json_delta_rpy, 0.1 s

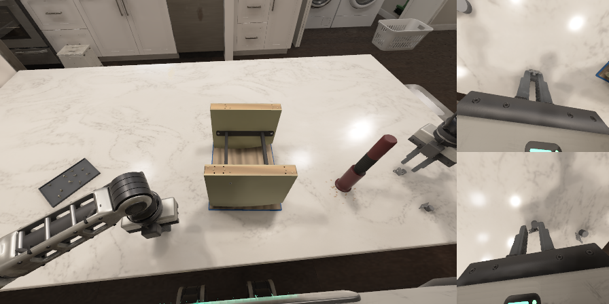R 403 -593 806, 0 0 -100, -90 -43 0, 22. L 273 156 776, -1 -1 -100, 14 -99 1, 12. Base. Head -4 53. Camera 114 -5 1304, 60 -4 -80, -7 -100 0

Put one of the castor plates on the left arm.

{"left": {"position": {"x": 0.0, "y": 0.0, "z": 2.5}, "grip": 0.00}}
